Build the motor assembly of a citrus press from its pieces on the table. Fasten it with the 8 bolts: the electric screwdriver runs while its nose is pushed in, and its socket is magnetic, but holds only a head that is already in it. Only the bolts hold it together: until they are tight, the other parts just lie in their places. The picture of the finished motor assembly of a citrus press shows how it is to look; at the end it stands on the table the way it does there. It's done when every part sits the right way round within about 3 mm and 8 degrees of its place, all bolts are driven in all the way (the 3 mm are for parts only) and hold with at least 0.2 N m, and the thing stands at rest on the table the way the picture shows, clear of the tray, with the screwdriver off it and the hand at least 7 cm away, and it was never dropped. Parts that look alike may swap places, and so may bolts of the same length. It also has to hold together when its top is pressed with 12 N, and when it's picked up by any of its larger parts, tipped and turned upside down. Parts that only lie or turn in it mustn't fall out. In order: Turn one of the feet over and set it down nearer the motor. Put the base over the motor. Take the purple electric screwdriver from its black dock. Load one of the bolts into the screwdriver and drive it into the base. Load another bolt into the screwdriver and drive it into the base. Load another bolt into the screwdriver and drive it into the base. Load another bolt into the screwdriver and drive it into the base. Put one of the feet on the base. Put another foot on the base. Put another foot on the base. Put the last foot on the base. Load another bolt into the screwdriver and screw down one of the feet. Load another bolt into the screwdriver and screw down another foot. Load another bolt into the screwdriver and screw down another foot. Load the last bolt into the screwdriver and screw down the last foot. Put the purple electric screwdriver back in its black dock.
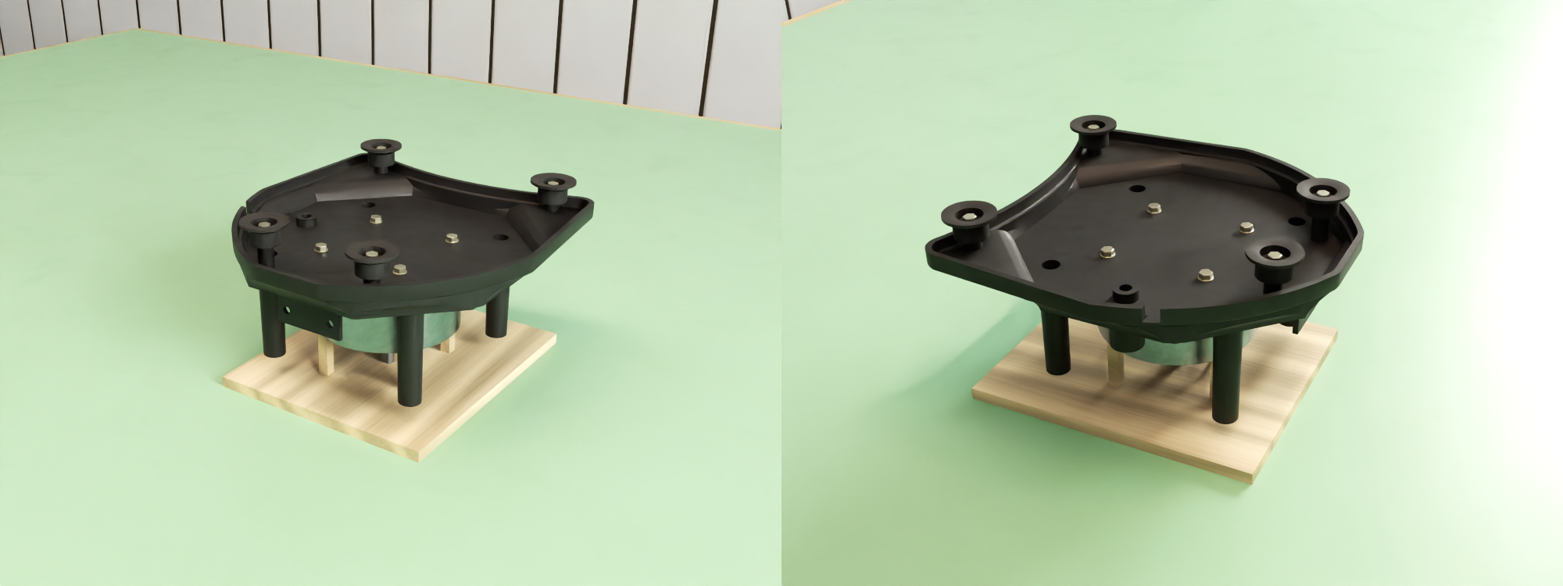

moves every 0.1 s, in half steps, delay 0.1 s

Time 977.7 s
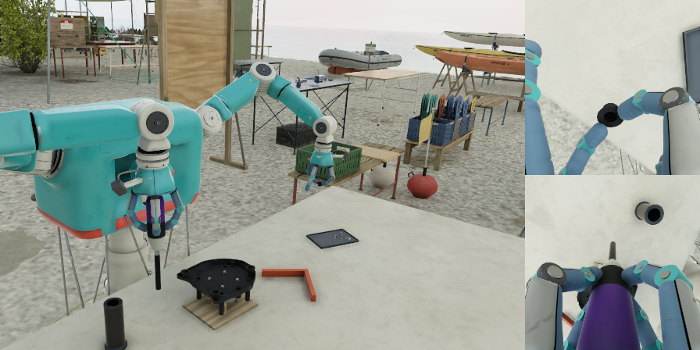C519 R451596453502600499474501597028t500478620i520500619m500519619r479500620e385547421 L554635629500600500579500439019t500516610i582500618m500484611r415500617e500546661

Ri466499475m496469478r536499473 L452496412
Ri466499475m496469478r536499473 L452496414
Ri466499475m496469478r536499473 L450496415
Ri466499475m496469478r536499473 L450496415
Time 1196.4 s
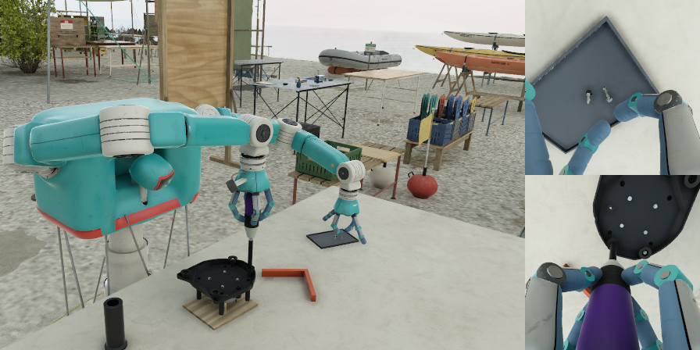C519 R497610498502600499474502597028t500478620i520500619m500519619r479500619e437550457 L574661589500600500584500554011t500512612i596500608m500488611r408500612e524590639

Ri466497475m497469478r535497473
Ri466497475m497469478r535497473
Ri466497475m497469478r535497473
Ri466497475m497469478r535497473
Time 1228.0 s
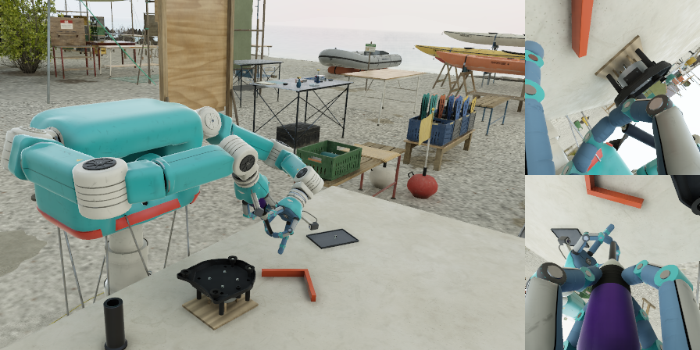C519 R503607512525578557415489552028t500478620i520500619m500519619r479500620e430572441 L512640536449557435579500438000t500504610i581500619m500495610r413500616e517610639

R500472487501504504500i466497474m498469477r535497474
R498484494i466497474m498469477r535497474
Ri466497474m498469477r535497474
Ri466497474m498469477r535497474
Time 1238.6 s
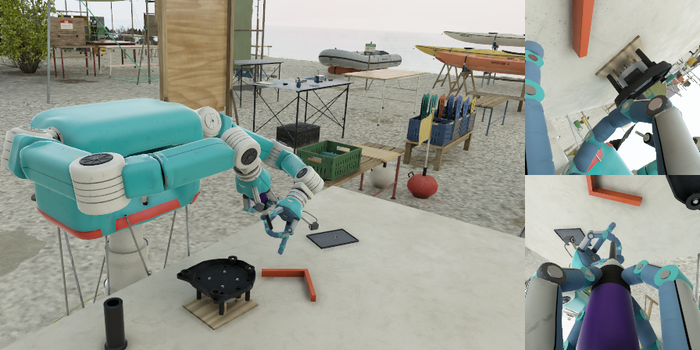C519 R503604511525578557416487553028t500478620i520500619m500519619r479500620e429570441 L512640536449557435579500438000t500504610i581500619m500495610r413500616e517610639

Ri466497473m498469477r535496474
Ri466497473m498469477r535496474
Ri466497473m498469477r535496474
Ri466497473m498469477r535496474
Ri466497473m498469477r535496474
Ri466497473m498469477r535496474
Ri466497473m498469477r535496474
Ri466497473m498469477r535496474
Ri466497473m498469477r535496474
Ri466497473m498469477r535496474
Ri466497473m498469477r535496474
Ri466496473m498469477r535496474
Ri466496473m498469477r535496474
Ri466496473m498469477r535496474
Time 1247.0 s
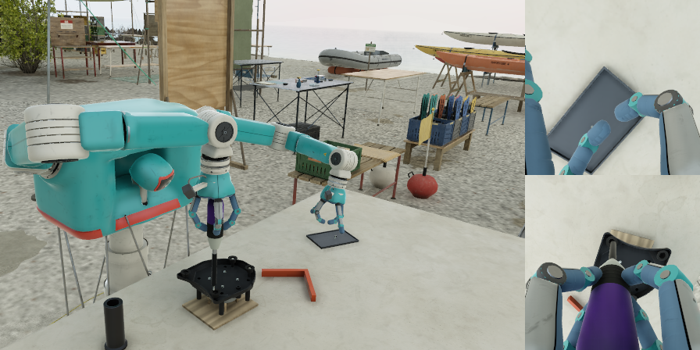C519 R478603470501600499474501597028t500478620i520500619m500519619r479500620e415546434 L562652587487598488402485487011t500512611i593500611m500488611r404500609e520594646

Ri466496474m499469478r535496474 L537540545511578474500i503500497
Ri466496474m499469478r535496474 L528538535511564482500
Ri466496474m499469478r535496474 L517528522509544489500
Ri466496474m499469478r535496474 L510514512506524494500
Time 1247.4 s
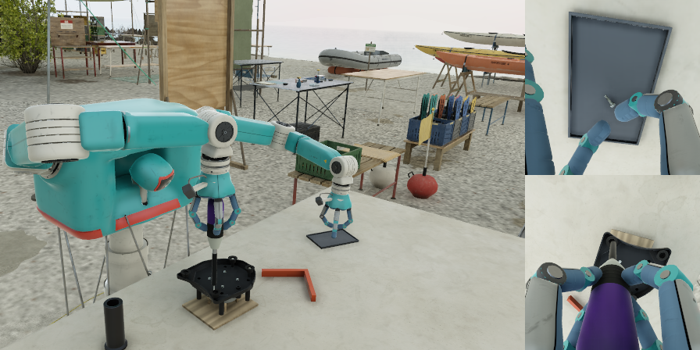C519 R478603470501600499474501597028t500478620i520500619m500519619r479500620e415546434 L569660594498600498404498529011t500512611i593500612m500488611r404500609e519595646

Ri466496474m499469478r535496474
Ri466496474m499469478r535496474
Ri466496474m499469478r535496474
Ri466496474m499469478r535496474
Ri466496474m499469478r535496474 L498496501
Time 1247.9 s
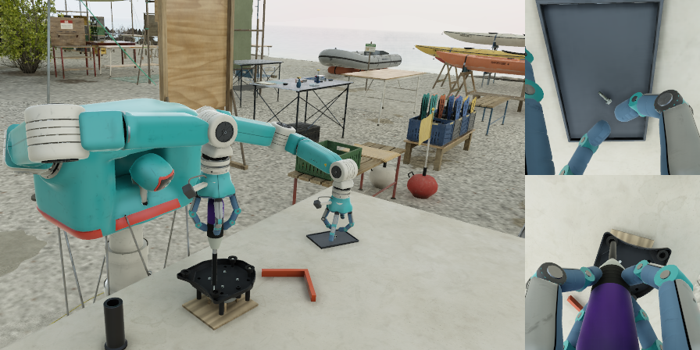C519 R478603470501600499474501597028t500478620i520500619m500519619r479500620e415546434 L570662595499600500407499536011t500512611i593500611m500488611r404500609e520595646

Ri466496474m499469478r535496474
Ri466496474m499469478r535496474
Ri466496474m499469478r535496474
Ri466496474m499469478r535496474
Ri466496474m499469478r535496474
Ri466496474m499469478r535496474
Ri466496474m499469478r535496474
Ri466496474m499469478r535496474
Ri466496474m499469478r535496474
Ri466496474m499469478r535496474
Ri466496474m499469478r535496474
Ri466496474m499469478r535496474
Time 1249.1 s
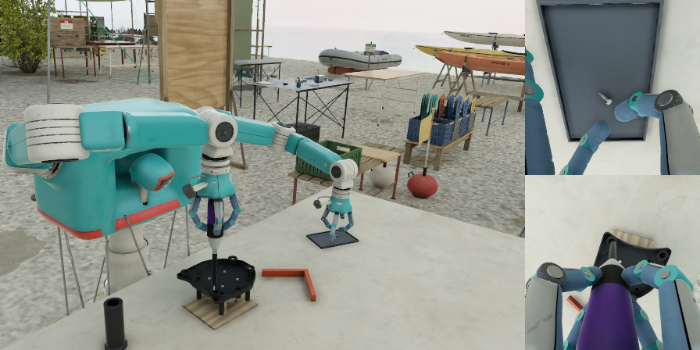C519 R478603470501600499474501597028t500478620i520500619m500519619r479500620e415546434 L569662595499600500407499536011t500512611i593500611m500488611r404500609e520595646

Ri466496474m499469478r535496474
Ri466496474m499469478r535496474
Ri466496474m499469478r535496474
Ri466496474m499469478r535496474
Ri466496474m499469478r535496474
Ri466496474m499469478r535496474
Ri466496474m499469478r535496474
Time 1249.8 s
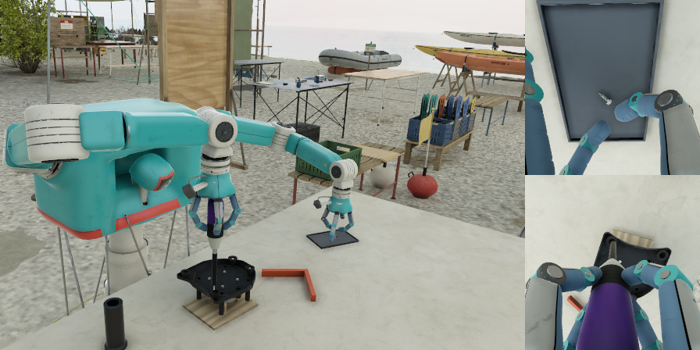C519 R478603470501600499474501597028t500478620i520500619m500519619r479500620e415546434 L569662595499600500407499536011t500512611i593500611m500488611r404500609e519595646

Ri466496474m499469478r535496474
Ri466496474m499469478r535496474
Ri466496474m499469478r535496474
Ri466496474m499469478r535496474
Ri466496474m499469478r535496474
Ri466496474m499469478r535496474
Ri466496474m499469478r535496474
Ri466496474m499469478r535496474
Ri466496474m499469478r535496474
Ri466496474m499469478r535496474
Ri466496474m499469478r535496474
Ri466496474m498469478r535496474
Ri466496474m498469478r535496473
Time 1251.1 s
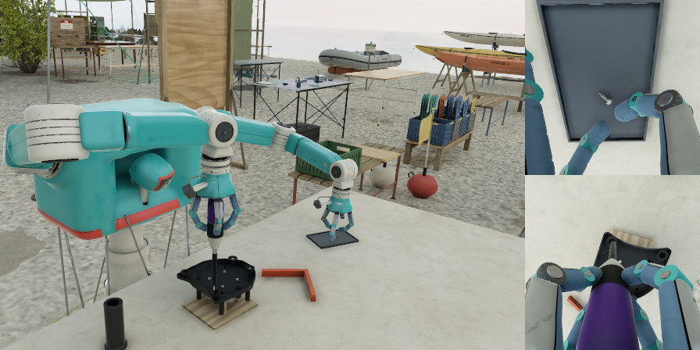C519 R478603470501600499474501597028t500478620i520500619m500519619r479500620e415546434 L569662595499600500407499536011t500512611i593500611m500488611r404500609e519595646

Ri466496474m498469478r535496473
Ri466496474m498469478r535496474
Ri466496474m498469478r535496474
Ri466496474m498469478r535496473
Ri466496474m498469478r535496473
Ri466496474m498469478r535496473
Ri466496474m498469478r535496474
Ri466496474m498469478r535496473
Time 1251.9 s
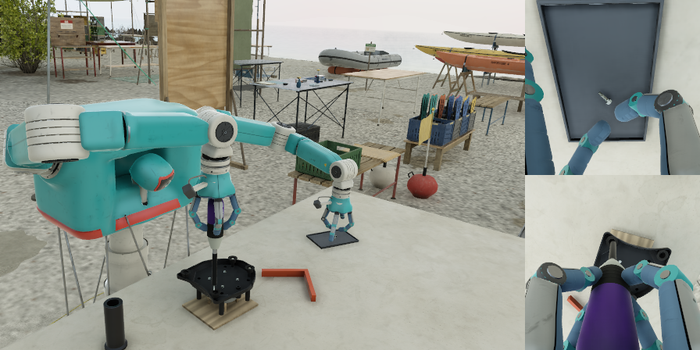C519 R478603470501600499474501597028t500478620i520500619m500519619r479500620e415546434 L569662595499600500407499536011t500512611i593500611m500488611r404500609e519595646

Ri466496474m498469478r535496473
Ri466496474m498469478r535496473
Ri466496474m498469478r535496473
Ri466496474m498469478r535496473
Ri466496474m498469478r535496473
Ri466496474m498469478r535496473
Ri466496474m498469478r535496473
Ri466496474m498469478r535496473
Ri466496474m498469478r535496473
Ri466496474m498469478r535496473
Ri466496474m498469478r535496473
Ri466496474m498469478r535496473
Ri466496474m498469478r535496473
R500494500i466496474m498469478r535496473
R502496499i466496474m498469478r535496473
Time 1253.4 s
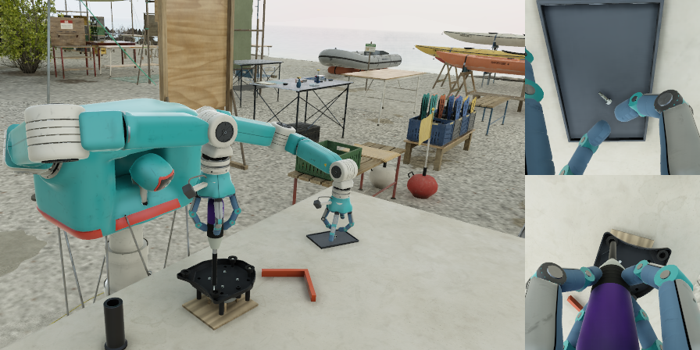C519 R478603470501600499474501597028t500478620i520500619m500519619r479500620e415546434 L569662595499600500407499536011t500512611i593500611m500488611r404500609e519595646

R504496499i466496474m498469478r535496473
R502498499i466496474m498469478r535496473
R498500501i466496474m498469478r535496473
R497500503i466496474m498469478r535496473
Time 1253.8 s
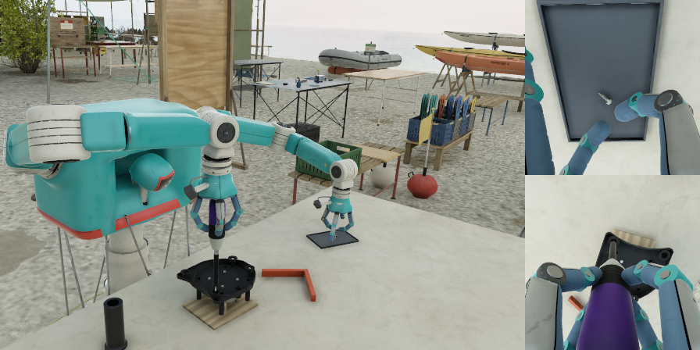C519 R479604470501600499474501597028t500478620i520500619m500519619r479500620e416547434 L569662595499600500407499536011t500512611i593500611m500488611r404500609e519595646

R499500503i466496474m498469478r535496473
R499500503i466496474m498469478r535496473
R498500501i466496474m498469478r535496473
R498498501i466496474m498469478r535496473
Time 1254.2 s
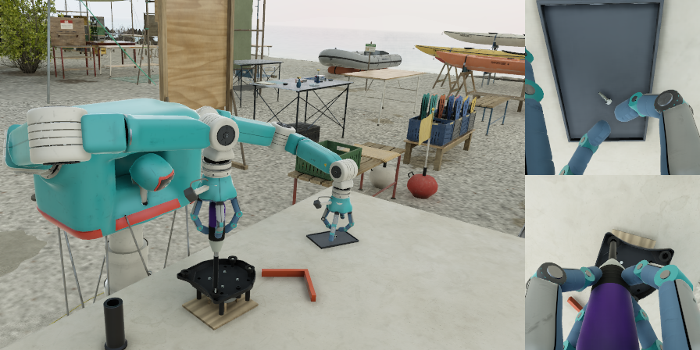C519 R479605470501600499474501597028t500478620i520500619m500519619r479500620e416548434 L569662595499600500407499536011t500512611i593500611m500488611r404500609e519595646

R498498501i466496474m498469478r535496473
R498498501i466496474m498469478r535496473
R498498501i466496474m498469478r535496473
Ri466496474m498469478r535496473
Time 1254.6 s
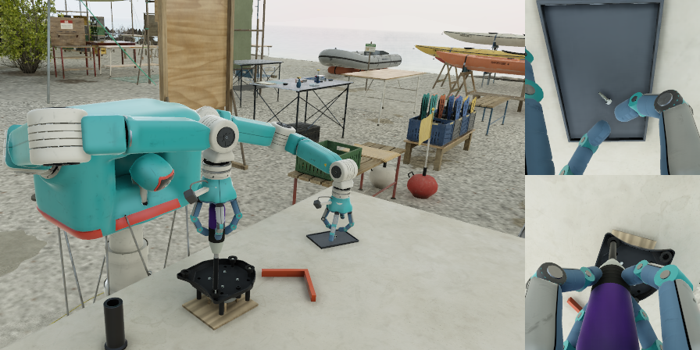C519 R479606470501600499474501597028t500478620i520500619m500519619r479500620e416548434 L569662595499600500407499536011t500512611i593500611m500488611r404500609e519595646

Ri466496474m498469478r535496473
Ri466496474m498469478r535496473
Ri466496474m498469478r535496473
Ri466496474m498469478r535496473
Ri466496474m498469478r535496473
Ri466496474m498469478r535496473
Ri466496474m498469478r535496473
Ri466496474m498469478r535496473
Ri466496474m498469478r535496473
R497496503i466496474m498469478r535496473
Ri466496474m498469478r535496473
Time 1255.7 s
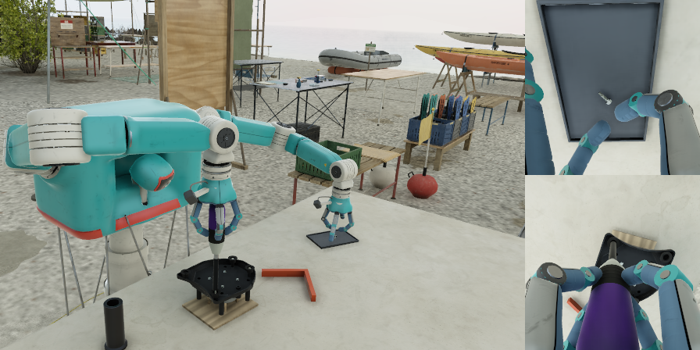C519 R479606470501600499474501597028t500478620i520500619m500519619r479500620e416548434 L569662595499600500407499536011t500512611i593500611m500488611r404500609e519595646

R498498501i466496474m498469478r535496473
Ri466496474m498469478r535496473
R498498501i466496474m498469478r535496473
R498498501t500525485i466496474m498469478r535496473
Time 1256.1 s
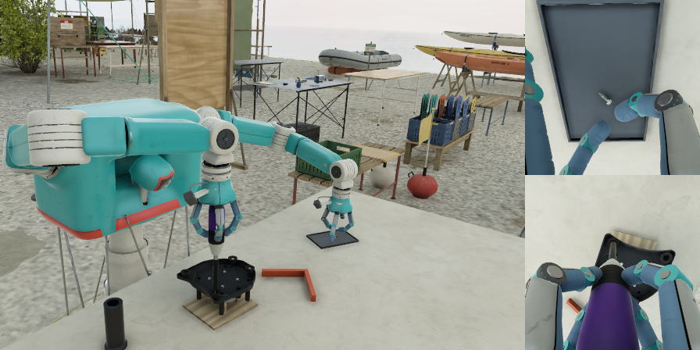C519 R479607470501600499474501597028t500478620i520500619m500519619r479500620e416548434 L569662595499600500407499536011t500512611i593500611m500488611r404500609e519595646

R499498503i466496474m498469478r535496473
R499498503i466496474m498469478r535496473
Ri466496474m498469478r535496473
R498496501i466496474m498469478r535496473
Ri466496474m498469478r535496473
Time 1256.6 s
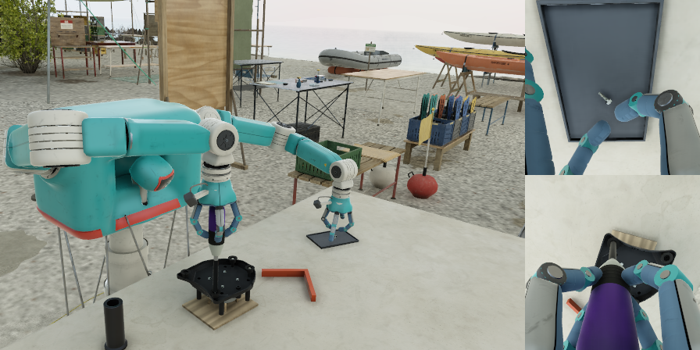C519 R479607470501600499474501597027t500478620i520500619m500519619r479500620e416549434 L569662595499600500407499536011t500512611i593500611m500488611r404500609e519595646

Ri466496474m498469478r535496473
Ri466496474m498469478r535496473
Ri466496474m498469478r535496473
Ri466496474m498469478r535496473
Ri466496474m498469478r535496473
Ri466496474m498469478r535496473
R498494501i466496474m498469478r535496473
R498490501i466496474m498469478r535496473
R498488501i466496474m498469478r535496473
Ri466496474m498469478r535496473
Ri466496474m498469478r535496473
Ri466496474m498469478r535496473
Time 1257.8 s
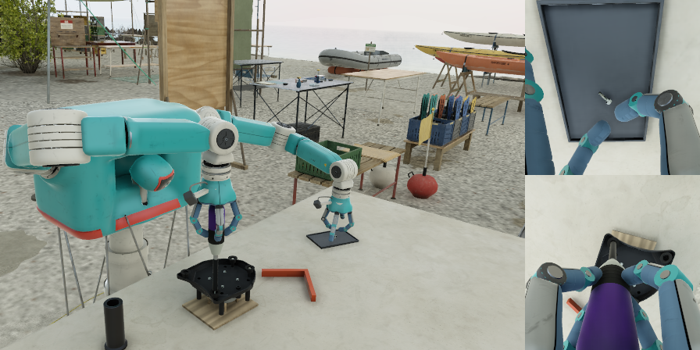C519 R479607470501600499474501597027t500478620i520500619m500519619r479500620e416548434 L569662595499600500407499536011t500512611i593500611m500488611r404500609e519595646

R499498503i466496474m498469478r535496473
Ri466496474m498469478r535496473
R499500503i466496474m498469478r535496473
Ri466496474m498469478r535496473
Ri466496474m498469478r535496473
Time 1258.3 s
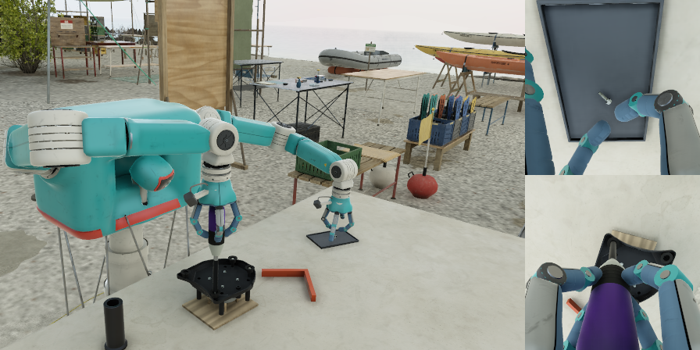C519 R479607470501600499474501597027t500478620i520500619m500519619r479500620e416549434 L569662595499600500407499536011t500512611i593500611m500488611r404500609e520595646

R498496501i466496474m498469478r535496473
Ri466496474m498469478r535496473
Ri466496474m498469478r535496473
Ri466496474m498469478r535496473
Ri466496474m498469478r535496473
Ri466496474m498469478r535496473
Ri466496474m498469478r535496473
Ri466496474m498469478r535496473
Ri466496474m498469478r535496473
Ri466496474m498469478r535496473
Ri466496474m498469478r535496473
Ri466496474m498469478r535496473
Ri466496474m498469478r535496473
Ri466496474m498469478r535496473
Ri466496474m498469478r535496473
Ri466496474m498469478r535496473
Ri466496474m498469478r535496473
Ri466496474m498469478r535496473
Ri466496474m498469478r535496473
Ri466496474m498469478r535496473
Ri466496474m498469478r535496473
Ri466496474m498469478r535496473
Ri466496474m498469478r535496473
Ri466496474m498469478r535496473
Ri466496474m498469478r535496473
Ri466496474m498469478r535496473
Ri466496474m498469478r535496473
Ri466496474m498469478r535496473
Ri466496474m498469478r535496473
Ri466496474m498469478r535496473
Ri466496474m498469478r535496473
Ri466496474m498469478r535496473
Ri466496474m498469478r535496473
Ri466496474m498469478r535496473
Ri466496474m498469478r535496473
Ri466496474m498469478r535496473
Ri466496474m498469478r535496473
Ri466496474m498469478r535496473
Ri466496474m498469478r535496473
Ri466496474m498469478r535496473
Ri466496474m498469478r535496473
Ri466496474m498469478r535496473
Ri466496474m498469478r535496473
Ri466496474m498469478r535496473
Ri466496474m498469478r535496473
Ri466496474m498469478r535496473
Ri466496474m498469478r535496473
Ri466496474m498469478r535496473
Ri466496474m498469478r535496473
Ri466496474m498469478r535496473
Ri466496474m498469478r535496473
Ri466496474m498469478r535496473
Ri466496474m498469478r535496473
Ri466496474m498469478r535496473
Ri466496474m498469478r535496473
Ri466496474m498469478r535496473
Ri466496474m498469478r535496473
Ri466496474m498469478r535496473
Ri466496474m498469478r535496473
Ri466496474m498469478r535496473
R499492503i466496474m498469478r535496473
R499490503i466496474m498469478r535496473
Ri466496474m498469478r535496473
Ri466496474m498469478r535496473
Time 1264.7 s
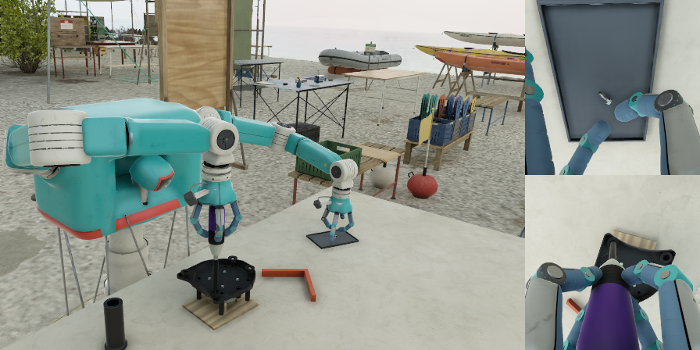C519 R479607470501600499474501597027t500478620i520500619m500519619r479500620e416548434 L569662595499600500407499536011t500512611i593500611m500488611r404500609e519595646

R498496501i466496474m498469478r535496473
Ri466496474m498469478r535496473
R497498499i466496474m498469478r535496473
Ri466496474m498469478r535496473
R498498501i466496474m498469478r535496473
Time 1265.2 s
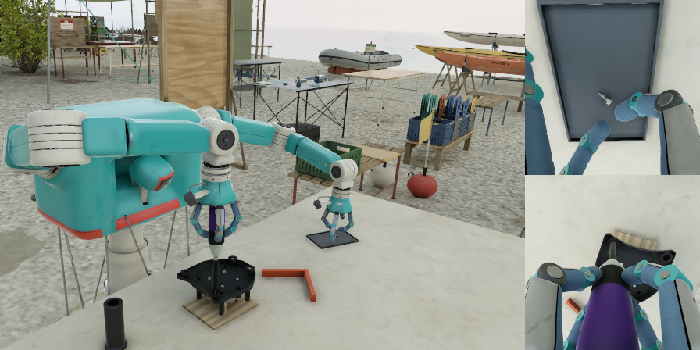C519 R479608470501600499474501597028t500478620i520500619m500519619r479500620e416549434 L569662595499600500407499536011t500512611i593500611m500488611r404500609e520595646

Ri466496474m498469478r535496473
Ri466496474m498469478r535496473
Ri466496474m498469478r535496473
Ri466496474m498469478r535496472
Ri466496474m498469478r535496472
Ri466496475m498469478r535496473
Ri466496475m498469478r535496473
Ri466496474m498469478r535496473
Ri466496474m498469478r535496472
R498498501i466496474m498470478r535496472
R496500501i466496474m498470478r535496472
R496502501i466496475m498470478r535496473
R498504501i466496474m498470478r535496473
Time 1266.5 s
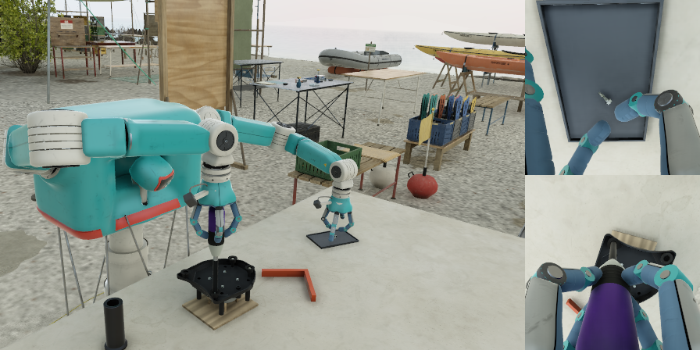C519 R479608470501600499474501597027t500478620i520500619m500519619r479500619e416549434 L569662595499600500407499536011t500512611i593500611m500488611r404500609e519595646

Ri466496474m498470478r535496473
R498504501i466496474m498470478r535496473
Ri466496474m498470478r535496473
R498504501i466496474m498470478r535496473
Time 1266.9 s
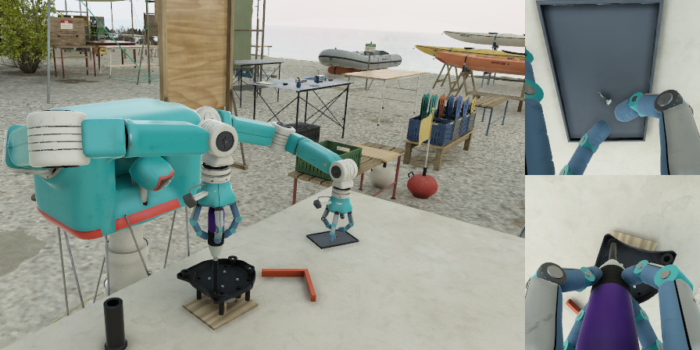C519 R479608470501600499474501597027t500478620i520500619m500519619r479500619e416549433 L569662595499600500407499536011t500512611i593500611m500488611r404500609e519595646

Ri466496474m498470478r535496473
R498504501i466496474m498470478r535496473
R498504501i466496475m498470479r535496473
Ri466496475m498470479r535496473
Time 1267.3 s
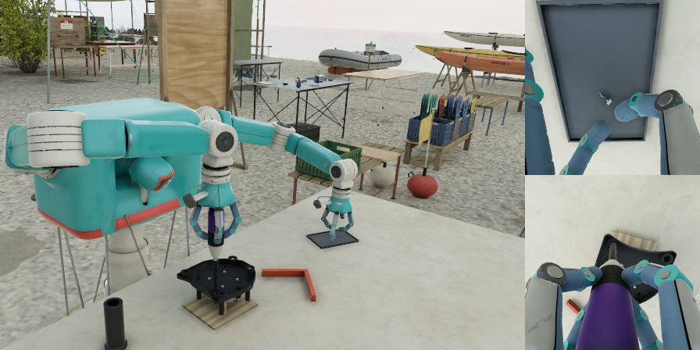C519 R479608470501600499474501597027t500478620i520500619m500519619r479500619e416549433 L569662595499600500407499536011t500512611i593500611m500488611r404500609e520595646

R498506501i466496474m498470478r535496473
Ri466496474m498470478r535496473
R498504501i466496474m498470478r535496473
Ri466496475m498470479r535496473
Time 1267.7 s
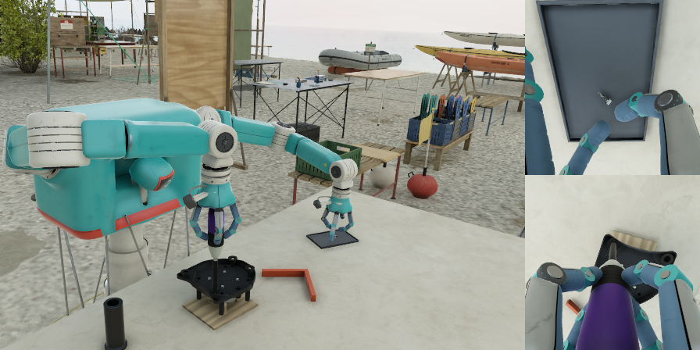C519 R479609470501600499474501597027t500478620i520500619m500519619r479500619e416549433 L569662595499600500407499536011t500512611i593500611m500488611r404500609e520595646

R498504501i466496475m498470479r535496473
Ri466496474m498470478r535496473
Ri466496474m498470478r535496473
R498506501i466496474m498470478r535496473
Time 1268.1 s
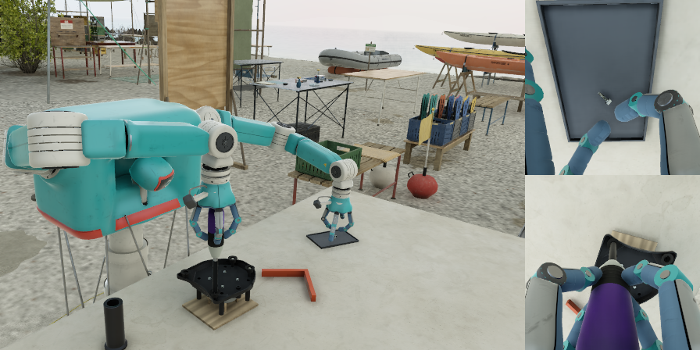C519 R479609470501600499474501597027t500478620i520500619m500519619r479500619e416549433 L569662595499600500407499536011t500512611i593500611m500488611r404500609e519595646

Ri466496474m498470478r535496473
Ri466496475m498470479r535496473
Ri466496475m498470479r535496473
Ri466496474m498470478r535496473
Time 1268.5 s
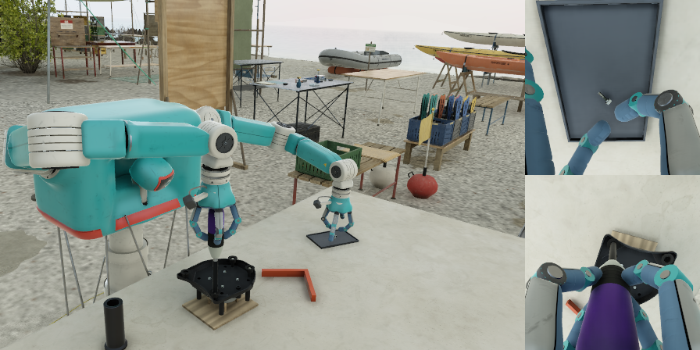C519 R479609470501600499474501597027t500478620i520500619m500519619r479500619e416549433 L569662595499600500407499536011t500512611i593500611m500488611r404500609e519595646

Ri466496474m498470478r535496473
Ri466496474m498470478r535496473
Ri466496475m498470479r535496473
R498506501i466496475m498470479r535496473
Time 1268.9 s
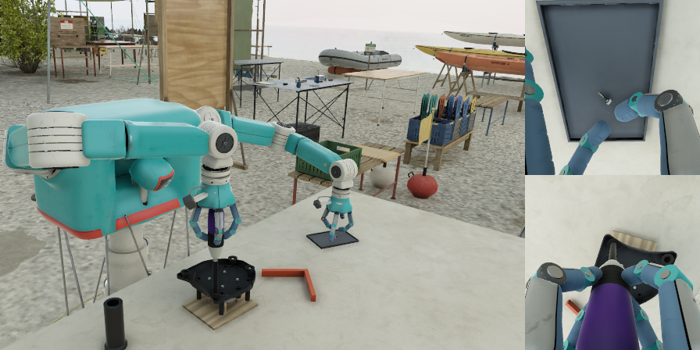C519 R479609470501600499474501597027t500478620i520500619m500519619r479500619e416549433 L569662595499600500407499536011t500512611i593500611m500488611r404500609e519595646

Ri466496474m498470478r535496473
Ri466496474m498470478r535496473
Ri466496474m498470478r535496473
Ri466496475m498470479r535496473
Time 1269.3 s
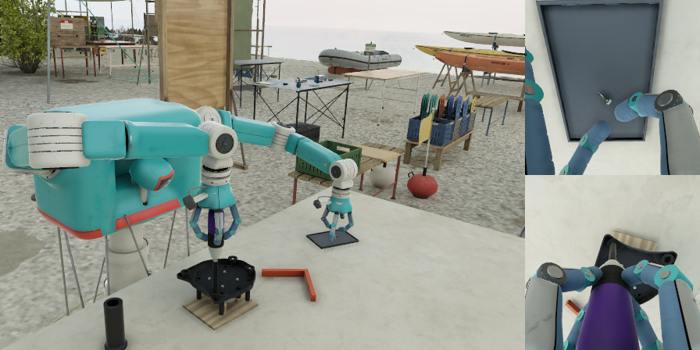C519 R479609470501600499474501597027t500478620i520500619m500519619r479500619e416549433 L569662595499600500407499536011t500512611i593500611m500488611r404500609e519595646

Ri466496475m498470479r535496473
Rt500525484i466496474m498470478r535496473
Ri466496474m498470478r535496473
R498506501i466496475m498470479r535496473
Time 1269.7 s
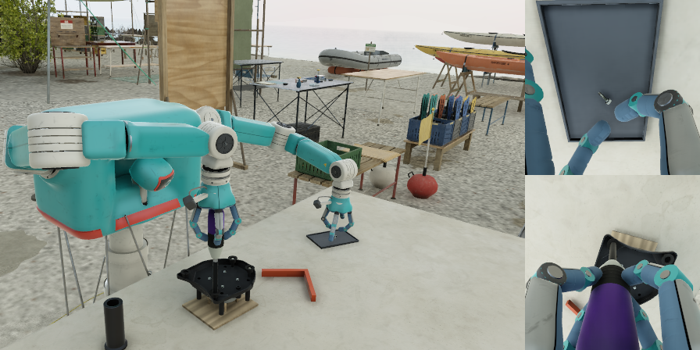C519 R479609470501600499474501597027t500478620i520500619m500519619r479500619e416549433 L569662595499600500407499536011t500512611i593500611m500488611r404500609e519595646

Ri466496475m498470479r535496473
Ri466496475m498470479r535496473
Ri466496475m498470479r535496473
Ri466496475m498470479r535496473
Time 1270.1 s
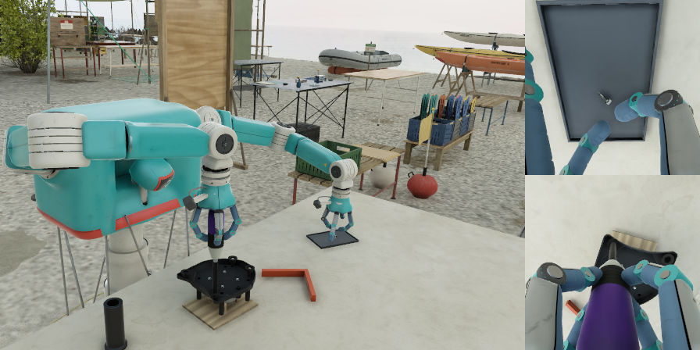C519 R479609470501600499474501597027t500478620i520500619m500519619r479500619e416550433 L569662595499600500407499536011t500512611i593500611m500488611r404500609e519595646

Ri466496475m498470479r535496473
Ri466496475m498470479r535496473
Ri466496475m498470479r535496473
R500506500i466496475m498470479r535496473
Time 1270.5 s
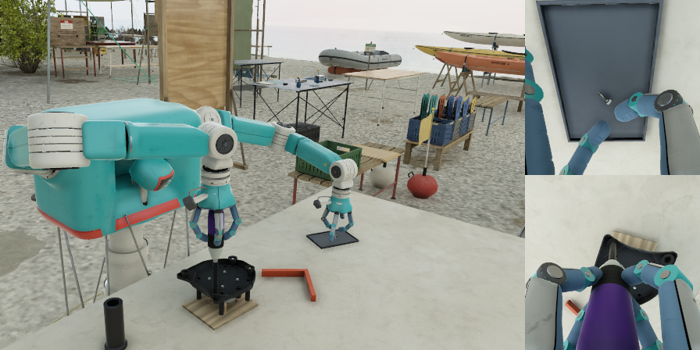C519 R479610470501600499474501597027t500478620i520500619m500519619r479500619e416550433 L569662595499600500407499536011t500512611i593500611m500488611r404500609e519595646

Ri466496475m498470479r535496473
Ri466496475m498470479r535496473
R497504499i466496475m498470479r535496473
Ri466496475m498470479r535496473
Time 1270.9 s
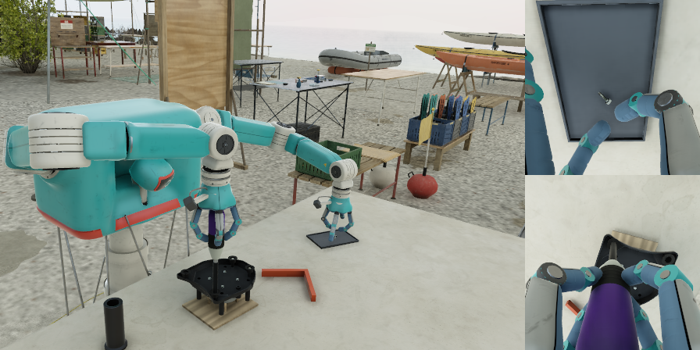C519 R479610470501600499474501597027t500478620i520500619m500519619r479500619e416550433 L569662595499600500407499536011t500512611i593500611m500488611r404500609e519595646

Ri466496475m498470479r535496473
R498506501i466496475m498470479r535496473
Ri466496475m498470479r535496473
Ri466496475m498470479r535496473
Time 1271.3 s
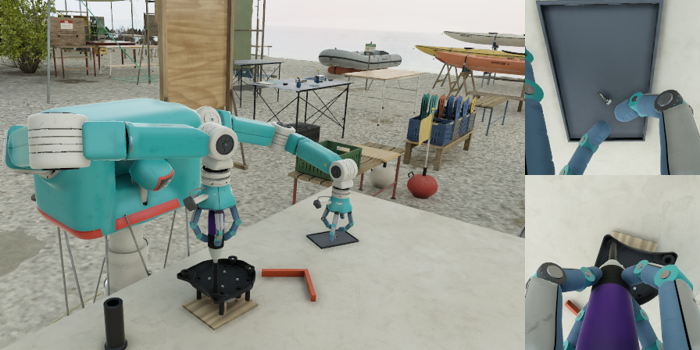C519 R479610470501600499474501597027t500478620i520500619m500519619r479500619e416550433 L569662595499600500407499536011t500512611i593500611m500488611r404500609e519595646

Ri466496475m498470479r535496473
Ri466496475m498470479r535496473
Ri466496475m498470479r535496473
Ri466496475m498470479r535496473
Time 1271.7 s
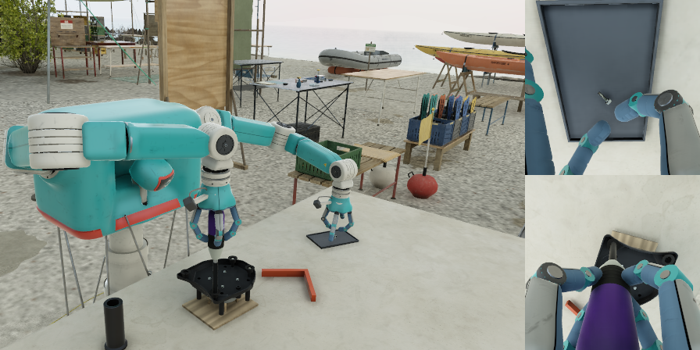C519 R479610470501600499474501597027t500478620i520500619m500519619r479500619e416550433 L569662595499600500407499536011t500512611i593500611m500488611r404500609e519595646

Ri466496475m498470479r535496473
Ri466496475m498470479r535496473
Ri466496475m498470479r535496473
Ri466496475m498470479r535496473e506564486
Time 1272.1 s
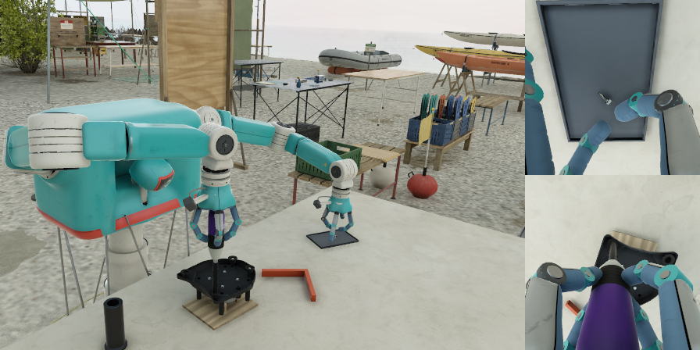C519 R479610470501600499474501597027t500478620i520500619m500519619r479500619e416550433 L569662595499600500407499536011t500512611i593500611m500488611r404500609e519595646

Ri466496475m498470479r535496473
Ri466496475m498470479r535496473
Ri466496475m498470479r535496473
Ri466496475m498470479r535496473
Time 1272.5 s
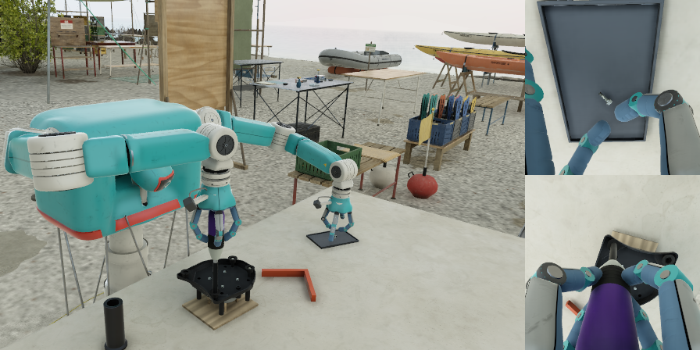C519 R479610470501600499474501597027t500478620i520500619m500519619r479500619e417557432 L569662595499600500407499536011t500512611i593500611m500488611r404500609e520595646

Ri466496475m498470479r535496473
Ri466496475m498470479r535496473
Ri466496475m498470479r535496473
Ri466496475m498470479r535496473
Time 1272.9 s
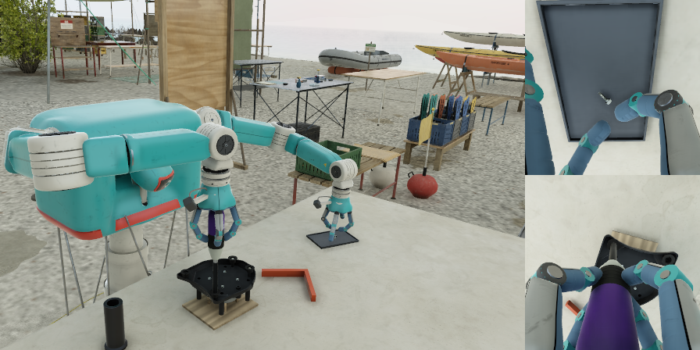C519 R479610470501600499474501597027t500478620i520500619m500519619r479500619e417557432 L569662595499600500407499536011t500512611i593500611m500488611r404500609e520595646

Ri466496475m498470479r535496473
Ri466496475m498470479r535496473
Ri466496475m498470479r535496473
Ri466496475m498470479r535496473
